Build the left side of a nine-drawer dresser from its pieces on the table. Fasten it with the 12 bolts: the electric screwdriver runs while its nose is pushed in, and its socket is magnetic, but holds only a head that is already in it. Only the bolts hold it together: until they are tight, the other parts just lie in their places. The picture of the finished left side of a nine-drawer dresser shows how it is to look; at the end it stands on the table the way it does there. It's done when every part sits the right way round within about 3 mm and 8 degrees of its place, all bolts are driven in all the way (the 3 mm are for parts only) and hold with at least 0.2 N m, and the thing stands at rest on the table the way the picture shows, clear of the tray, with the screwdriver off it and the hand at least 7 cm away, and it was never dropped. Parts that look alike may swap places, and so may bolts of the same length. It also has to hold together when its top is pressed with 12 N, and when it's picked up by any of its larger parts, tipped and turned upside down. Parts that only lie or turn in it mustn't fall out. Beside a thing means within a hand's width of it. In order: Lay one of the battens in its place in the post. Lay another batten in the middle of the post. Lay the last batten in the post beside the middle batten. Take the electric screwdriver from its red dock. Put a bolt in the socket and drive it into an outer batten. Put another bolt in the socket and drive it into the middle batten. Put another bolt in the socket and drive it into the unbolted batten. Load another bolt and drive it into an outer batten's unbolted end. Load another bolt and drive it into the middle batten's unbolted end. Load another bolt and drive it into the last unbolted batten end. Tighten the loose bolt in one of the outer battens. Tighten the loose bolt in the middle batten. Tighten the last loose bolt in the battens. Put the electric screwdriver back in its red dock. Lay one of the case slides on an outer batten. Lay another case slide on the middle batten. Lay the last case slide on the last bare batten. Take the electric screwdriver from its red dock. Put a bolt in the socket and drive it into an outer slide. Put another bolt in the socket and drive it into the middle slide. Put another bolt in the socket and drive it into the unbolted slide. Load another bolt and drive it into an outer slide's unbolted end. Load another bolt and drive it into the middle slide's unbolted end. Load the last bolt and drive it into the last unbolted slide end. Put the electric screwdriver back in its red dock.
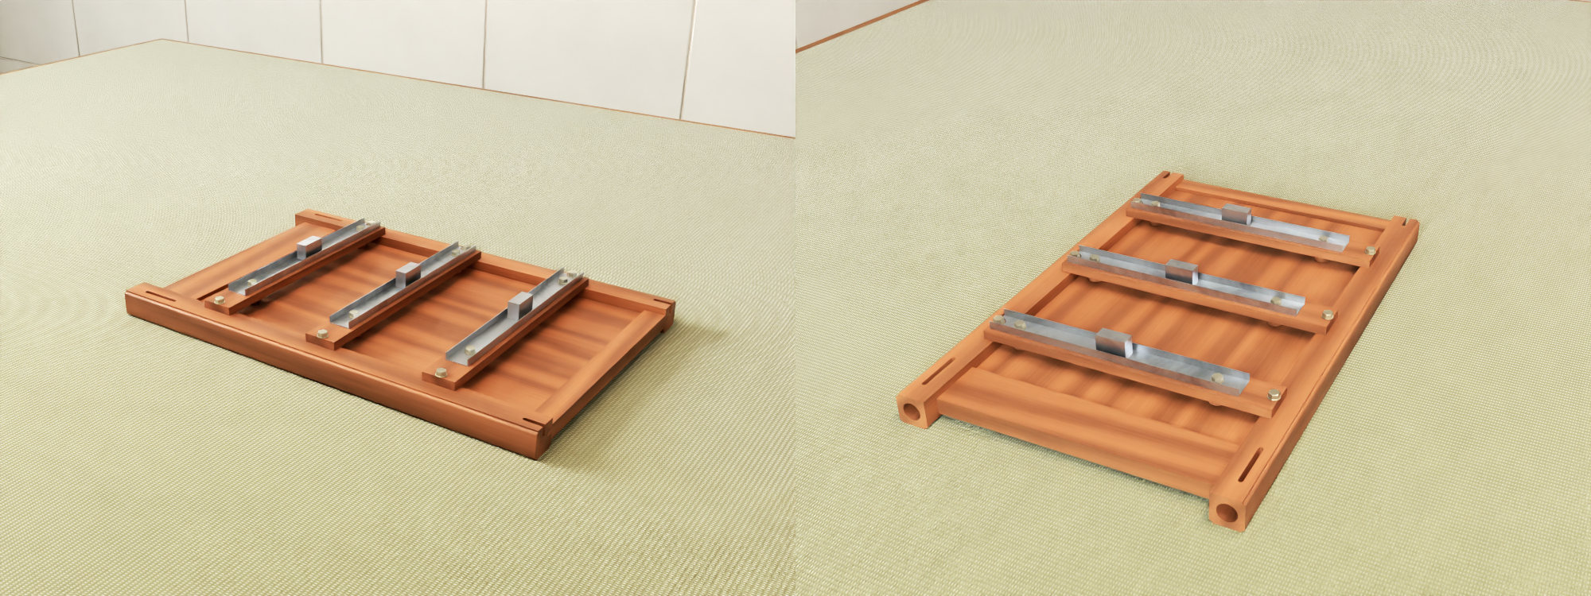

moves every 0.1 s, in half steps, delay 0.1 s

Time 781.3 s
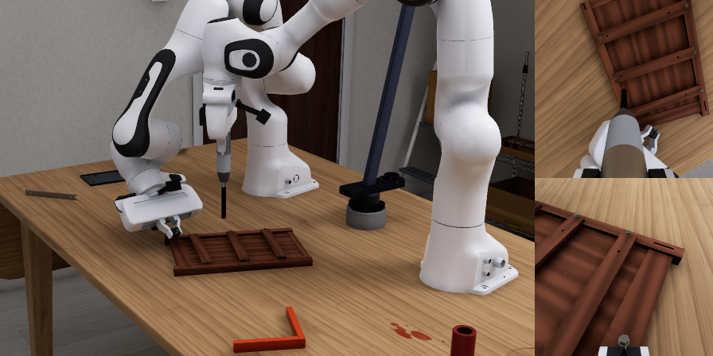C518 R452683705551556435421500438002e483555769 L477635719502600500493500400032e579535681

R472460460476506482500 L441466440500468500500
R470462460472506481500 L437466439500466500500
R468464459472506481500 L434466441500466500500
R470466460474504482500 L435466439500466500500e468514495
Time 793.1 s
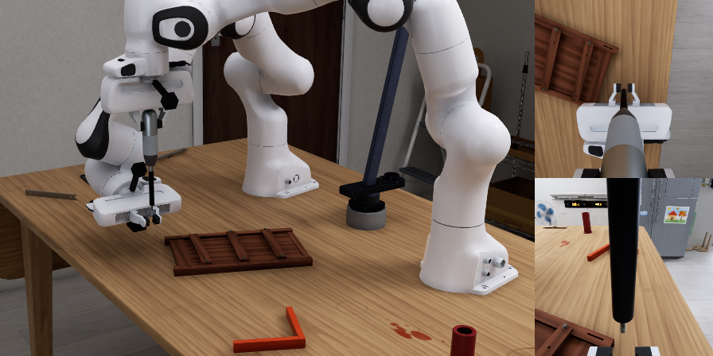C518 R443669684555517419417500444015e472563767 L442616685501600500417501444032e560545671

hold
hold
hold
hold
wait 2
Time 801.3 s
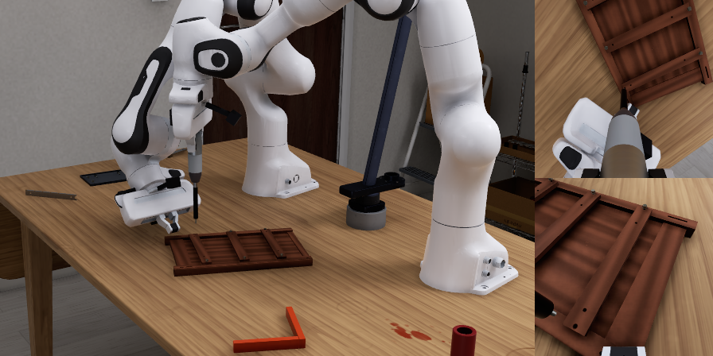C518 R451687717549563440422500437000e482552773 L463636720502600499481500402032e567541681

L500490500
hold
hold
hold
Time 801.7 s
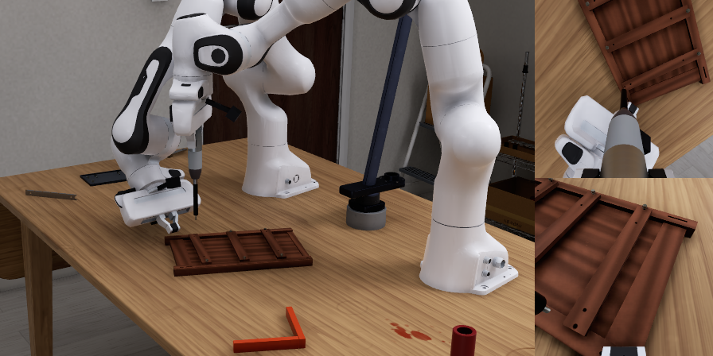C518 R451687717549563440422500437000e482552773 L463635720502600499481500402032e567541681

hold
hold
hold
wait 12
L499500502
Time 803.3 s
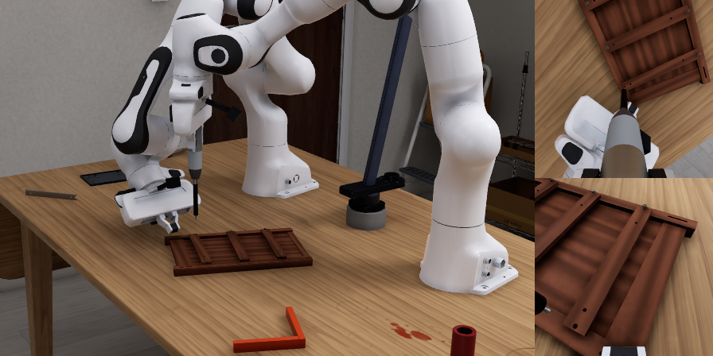C518 R451687717549563440422500437000e482552773 L463635720502600499481500402032e567541681

L499502502
L499504502
L498504499
hold
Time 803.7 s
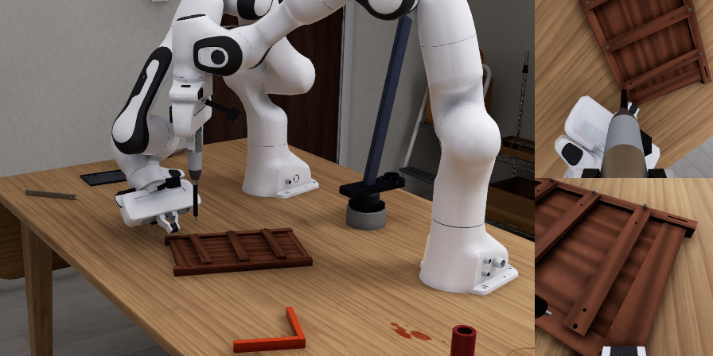C518 R451687717549563440422500437000e482552773 L463636721502600499481500402032e567541681

hold
hold
hold
hold
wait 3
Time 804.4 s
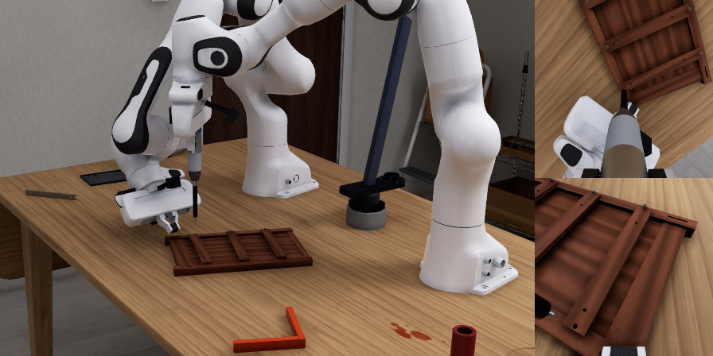C518 R451687717549563440422500437000e482552773 L463636721502600499481500402032e567541681

hold
hold
hold
hold
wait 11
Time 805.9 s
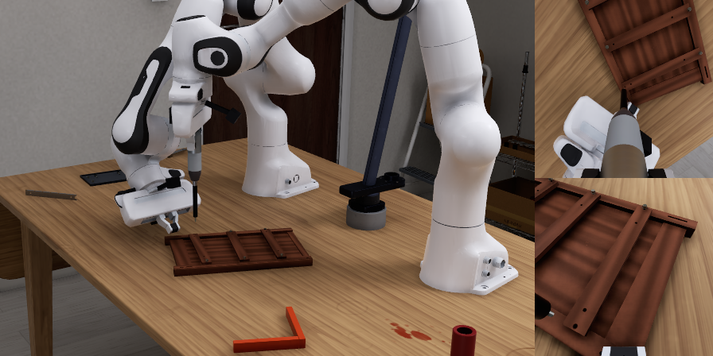C518 R451687717549563440422500437000e482552773 L463636721502600499481500402032e567541681

hold
hold
hold
hold
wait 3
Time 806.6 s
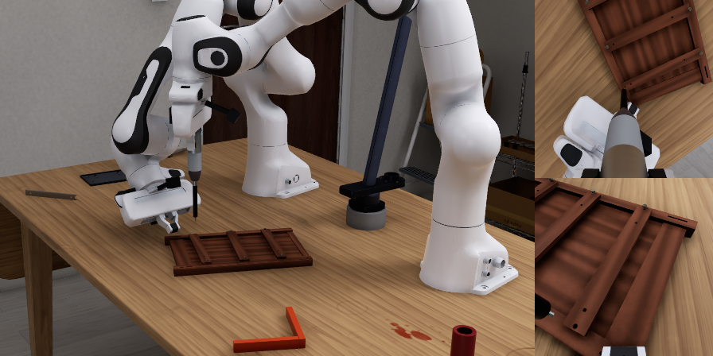C518 R451687717549563440422500437000e482552773 L463636721502600499481500402032e567541681

hold
hold
hold
hold
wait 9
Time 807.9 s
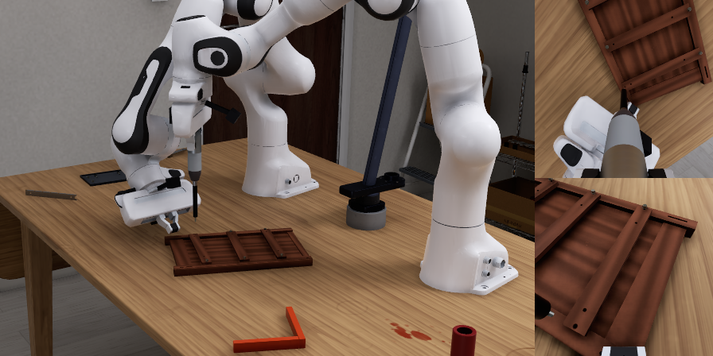C518 R451687717549563440422500437000e482552773 L463636721502600499481500402032e567541681

hold
hold
hold
hold
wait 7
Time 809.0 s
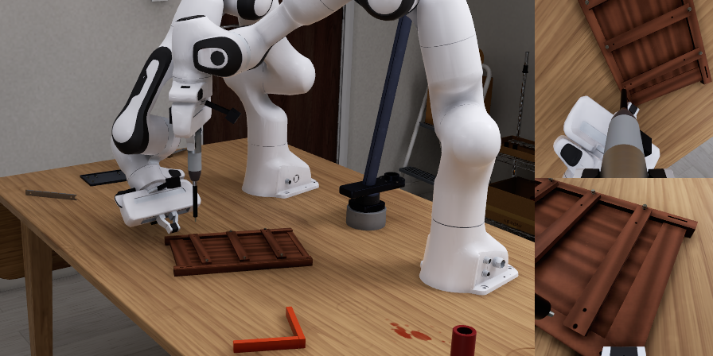C518 R451687717549563440422500437000e482552773 L463636721502600499481500402032e567541681

hold
hold
hold
hold
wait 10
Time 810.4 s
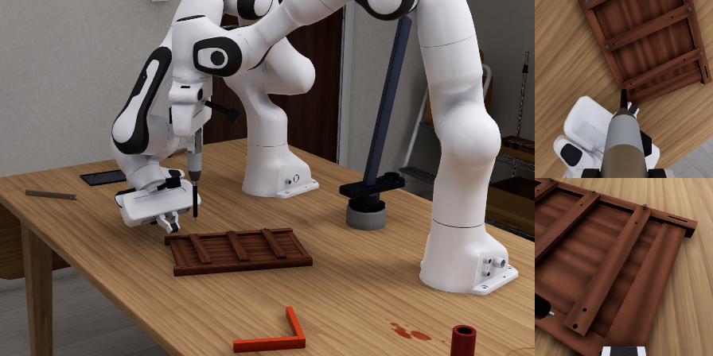C518 R451687717549563440422500437000e482552773 L463636721502600499481500402032e567541681

hold
hold
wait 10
R498500499498500499500
R494498498495500496500
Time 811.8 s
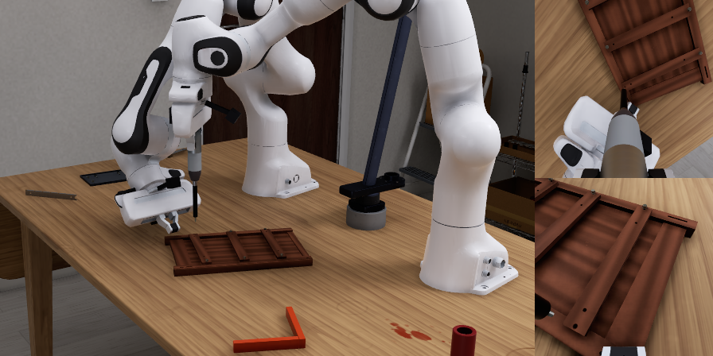C518 R451687717549563440422500437000e482553773 L463636721502600499481500402032e567541681

R490498499492500493500 L500498500500504500500
R488496498488500490500 L500498500500508500500
R488496498488500490500 L501498498500514500500
R490496499490500493500 L503500497500522500500
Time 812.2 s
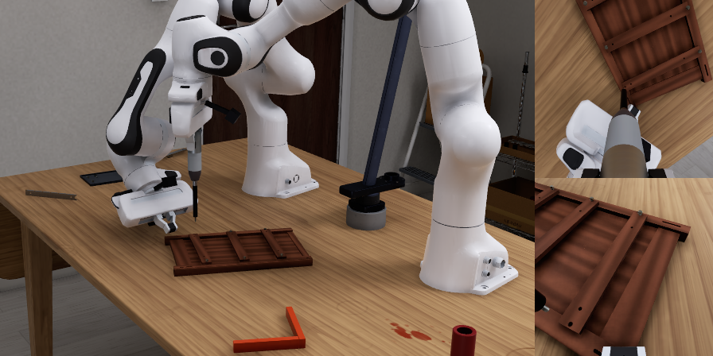C518 R449686717552557436422500437000e478555772 L463636721502600499477500403032e567541681

R494498500493500496500 L502500499500528500500
L502500501500532500500
L500500500500534500500
L497504497502534501500
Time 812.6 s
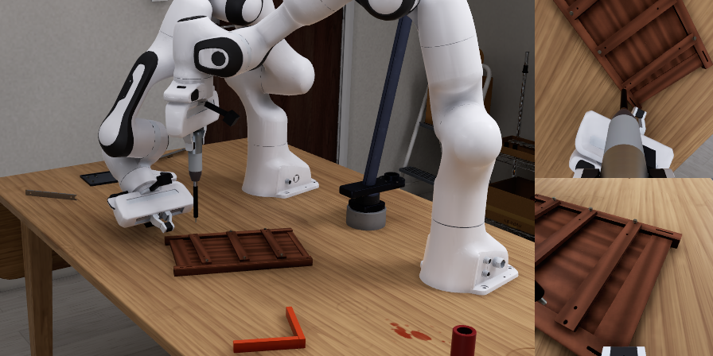C518 R448686717553553434422499437000e477555772 L463636720501600499456500410032e567541680

L494508498502530501500
L492510498500526500500
L494508500500518500500
L496504499500512500500
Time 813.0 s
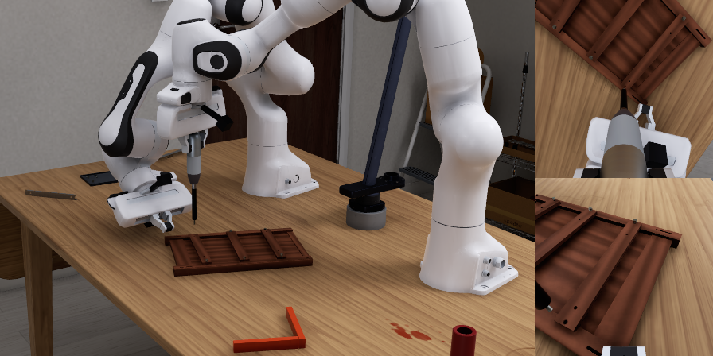C518 R448686717553553434422500437000e477555772 L462638720501600500438500422032e565542680

L498500499
L500498500500502500500
L500498500
hold
hold
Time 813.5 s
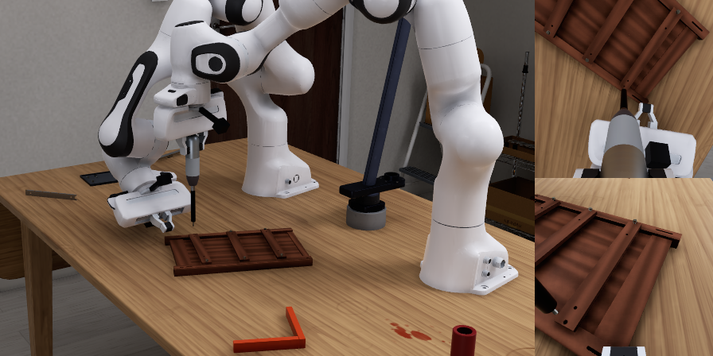C518 R448686717553553434422499437000e477555772 L462639720501600500435501424032e565542680

hold
L500498500500502500500
hold
hold
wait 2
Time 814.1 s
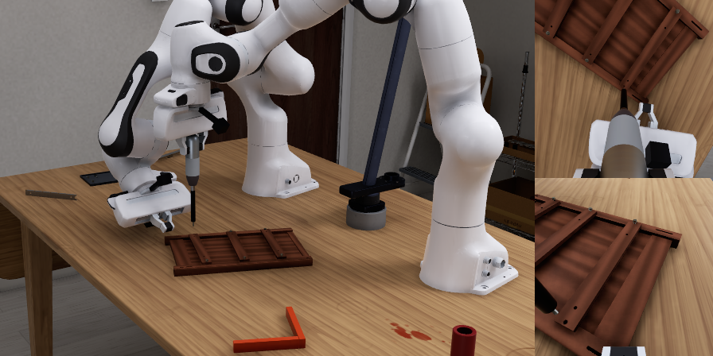C518 R448686717553553434422500437000e477555772 L462639720501600500434501425032e565542680

hold
hold
hold
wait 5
L500500500
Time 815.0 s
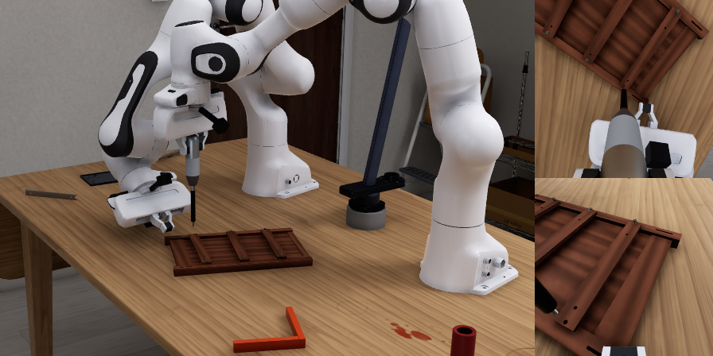C518 R448686717553553434422500437000e477555772 L462639720501600500434501425032e565542680

L500504500
L500510500
L500512500
L500512500
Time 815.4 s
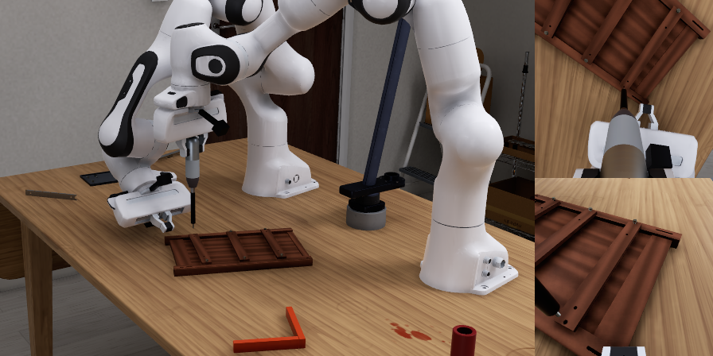C518 R448686717553553434422500437000e477555772 L462641720501600500434501425032e564543680

L500512500
L500510500
L498506501
L498502501
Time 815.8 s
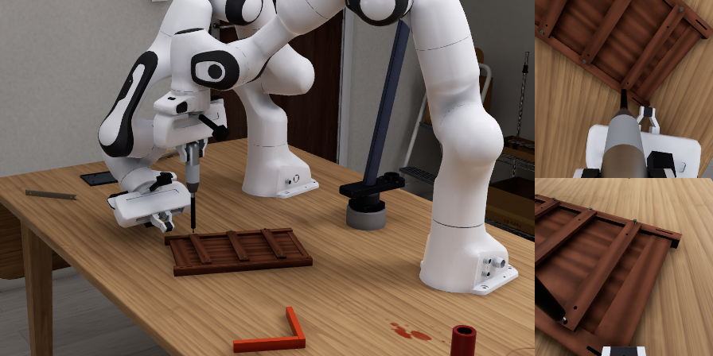C518 R448686717553553434422500437000e477555772 L462643720501600500434501425032e563543680

hold
hold
hold
hold
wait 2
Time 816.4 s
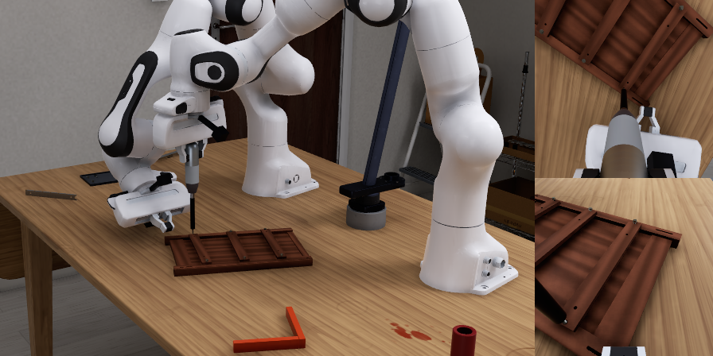C518 R448686717553553434422500437000e477555772 L461644720501600500434501425032e563544680

hold
hold
hold
L502498501
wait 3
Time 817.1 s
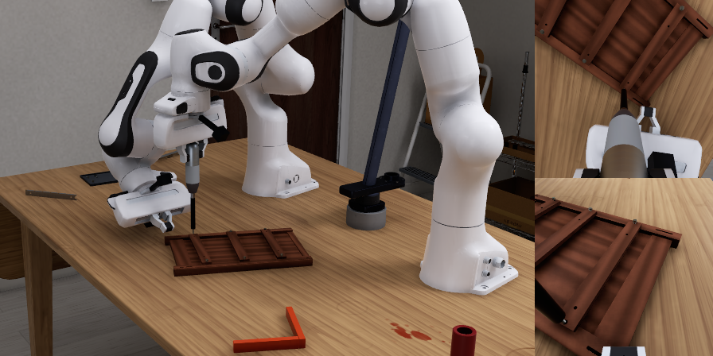C518 R448686717553553434422500437000e477555772 L462644720501600500434501425032e563543680

hold
hold
hold
hold
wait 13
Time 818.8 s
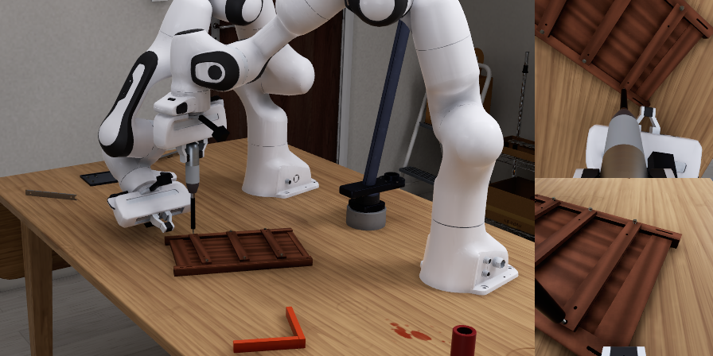C518 R448686717553553434422500437000e477555772 L462644720501600500434501425032e563543680

hold
hold
hold
hold
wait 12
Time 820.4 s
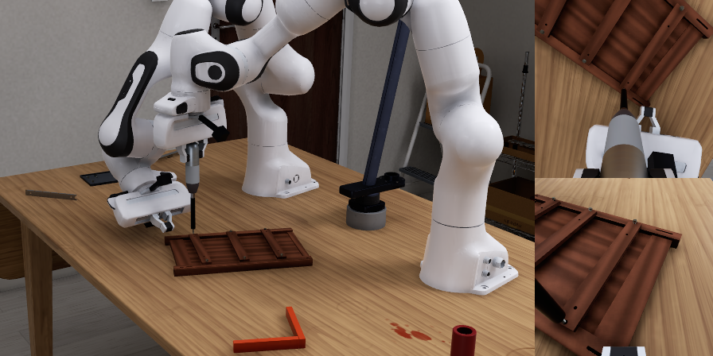C518 R448686717553553434422500437000e477555772 L462644720501600500434501425032e563543680

hold
hold
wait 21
L500500500
hold
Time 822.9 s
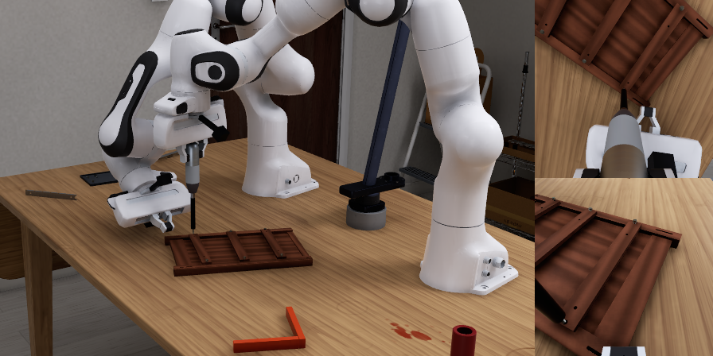C518 R448686717553553434422500437000e477555772 L462644720501600500434501425032e563543680

L499502502
L499502502
hold
L502502501
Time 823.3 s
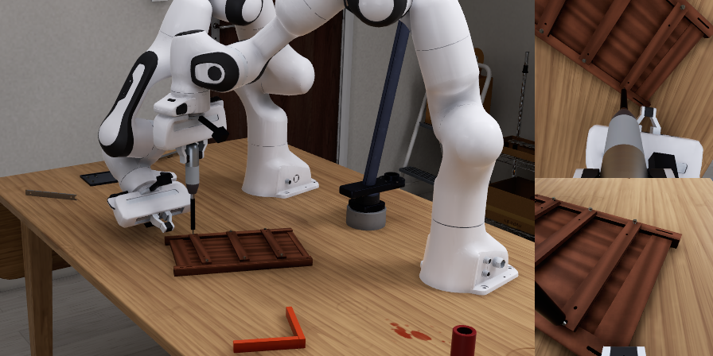C518 R448686717553553434422500437000e477555772 L462644720501600500434500425032e562544680

hold
hold
hold
hold
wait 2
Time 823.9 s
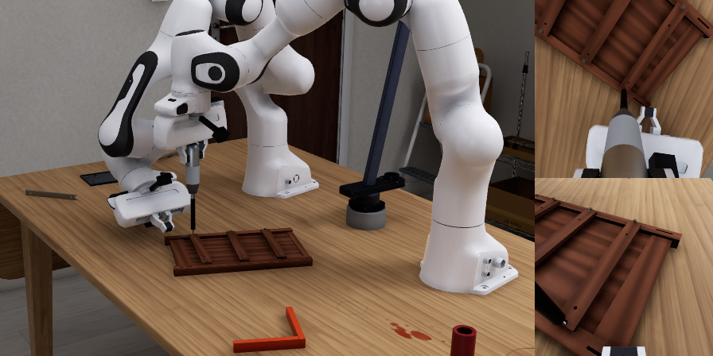C518 R448686717553553434422499437000e477555772 L462644720501600500434500425032e563544680

hold
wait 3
L500500500
L500496500
L500494500
